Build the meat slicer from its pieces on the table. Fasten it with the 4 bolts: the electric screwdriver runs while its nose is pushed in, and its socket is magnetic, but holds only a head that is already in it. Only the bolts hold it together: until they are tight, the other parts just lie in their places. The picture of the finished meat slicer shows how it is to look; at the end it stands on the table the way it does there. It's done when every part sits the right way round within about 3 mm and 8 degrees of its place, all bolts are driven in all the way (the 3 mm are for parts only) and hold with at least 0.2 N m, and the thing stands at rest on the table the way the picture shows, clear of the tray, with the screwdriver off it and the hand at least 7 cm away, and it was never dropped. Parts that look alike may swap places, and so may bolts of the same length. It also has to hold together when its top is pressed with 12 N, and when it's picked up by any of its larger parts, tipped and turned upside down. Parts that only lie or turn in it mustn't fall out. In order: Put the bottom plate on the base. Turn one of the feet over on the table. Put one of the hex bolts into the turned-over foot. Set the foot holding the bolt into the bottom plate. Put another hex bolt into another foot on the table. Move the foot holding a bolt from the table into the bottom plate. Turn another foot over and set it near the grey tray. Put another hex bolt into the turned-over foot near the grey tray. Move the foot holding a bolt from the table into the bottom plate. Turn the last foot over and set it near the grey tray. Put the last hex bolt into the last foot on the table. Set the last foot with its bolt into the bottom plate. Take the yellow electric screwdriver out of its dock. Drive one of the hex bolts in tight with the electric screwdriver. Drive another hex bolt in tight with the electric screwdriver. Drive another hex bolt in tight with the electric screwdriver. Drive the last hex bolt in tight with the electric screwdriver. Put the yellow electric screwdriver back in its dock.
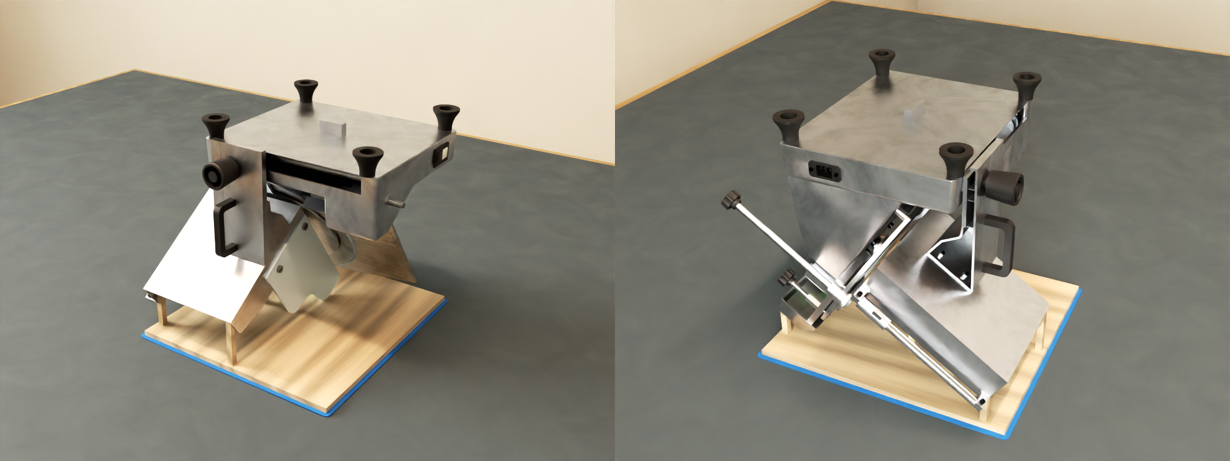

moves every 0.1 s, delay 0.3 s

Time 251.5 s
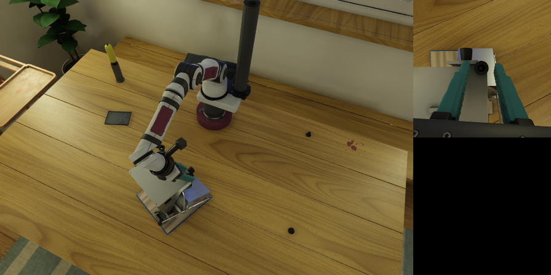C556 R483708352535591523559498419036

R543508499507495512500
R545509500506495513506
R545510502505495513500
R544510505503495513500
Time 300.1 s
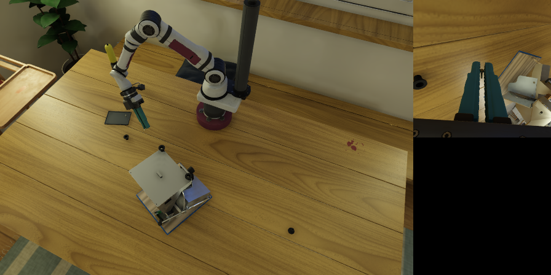C556 R433743428535576445577443470006

R502494490498515489500
R502495491498515489500
R501495491498515488500
R500495491498514488500
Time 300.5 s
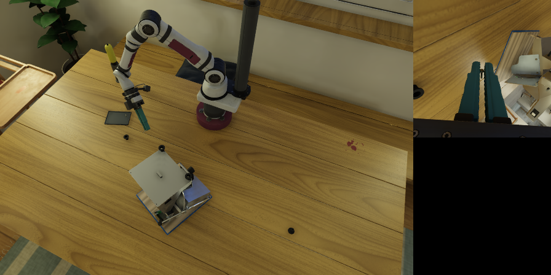C556 R433740424532569435558431456006

R499495491497514489500
R498494492497514489500
R498495492498514488500
R497495492497514488500
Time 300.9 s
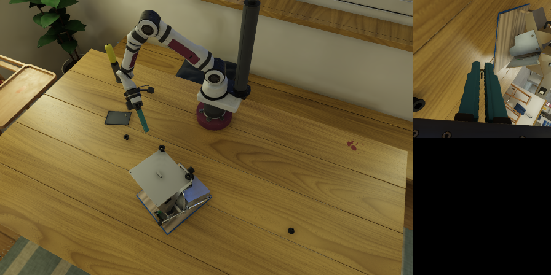C556 R432738420529561426533422448006

R496495493497514488500
R496496494497513488500
R496496494497513488500
R495496495497513488500
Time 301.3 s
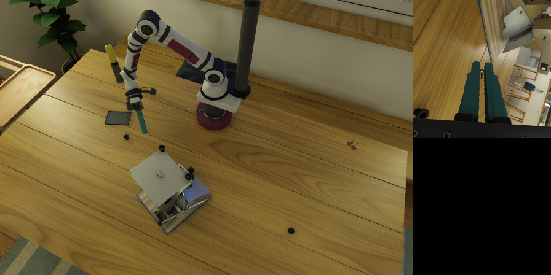C556 R430736417523555420510416446006

R494497495497513487500
R493498496497513487500
R493498497497513488500
R492498497497513488500
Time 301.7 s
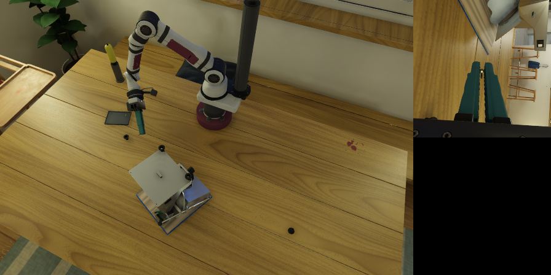C556 R427734414516548414484415450006

R492499497496513487500
R492500498496513487500
R491500499496513487500
R491500500496513487500
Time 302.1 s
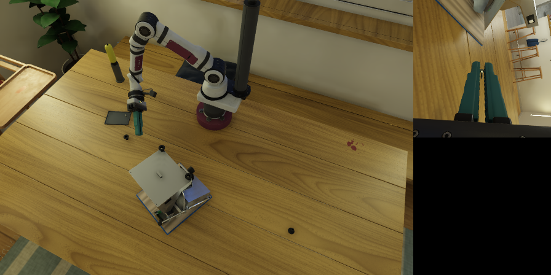C556 R423734413506540409455419461006

R491501501496513487500
R490501502496513487500
R490502502496512487500
R490503502496512488500
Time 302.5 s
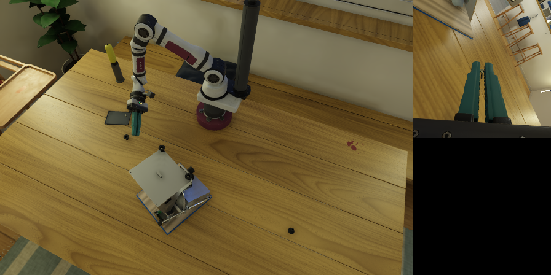C556 R418735414495534406433429477006

R489503503495513488500
R489504504495513487500
R490505505495512487500
R490505506495512487500
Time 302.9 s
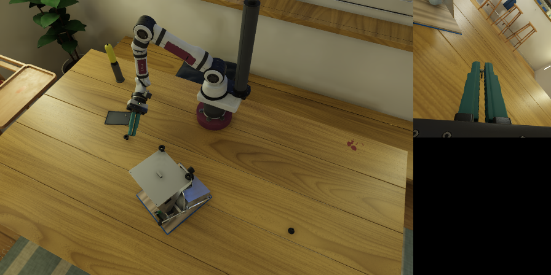C556 R413736416484530406418443495006

R490505506495513487500
R490506507495513488500
R490507508495512488500
R490508509494512488500
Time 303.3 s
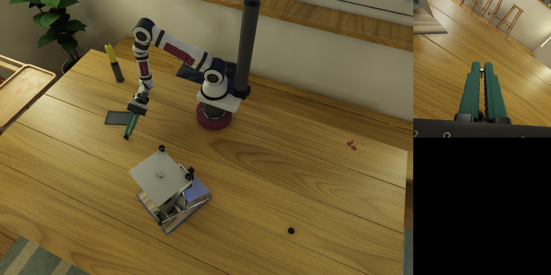C556 R408739419473527408409461516006

R490508509494513488500
R491510510494513488500
R492511510494512488500
R493512509495511489500
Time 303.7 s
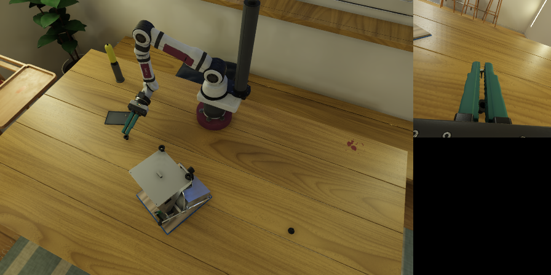C556 R404743423461525412408481535006

R494513508496509491500
R495514507496508493500
R497514505498506495500
R499511502
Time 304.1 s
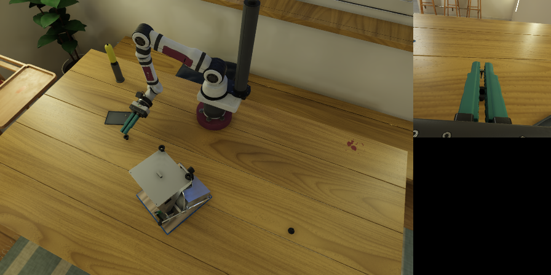C556 R401749428450526417414500552006

R500508501
R500506500500500500500
R500504500
hold
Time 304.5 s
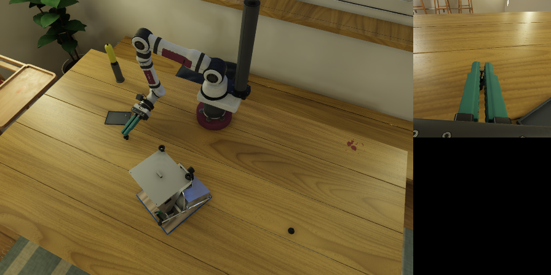C556 R400755430446526420418507557006

hold
hold
hold
hold
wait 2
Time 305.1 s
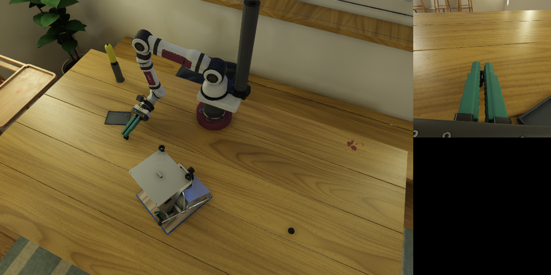C556 R400756430446526420418507557006

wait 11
R501500499
R502500499
R502500499
R502500499
hold
hold
hold
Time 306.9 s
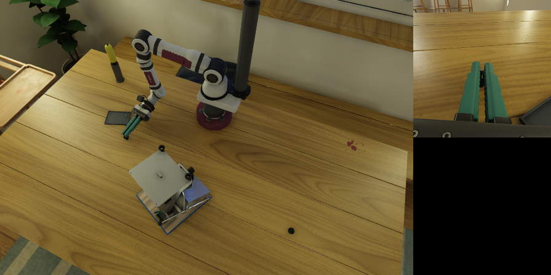C556 R401756430446526420418507557006

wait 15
R500501500
R500502500
R500503500
hold
R500501500
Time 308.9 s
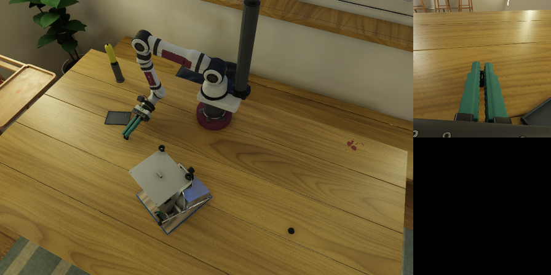C556 R401757429446526420418507557006

R500501500
hold
hold
hold
hold
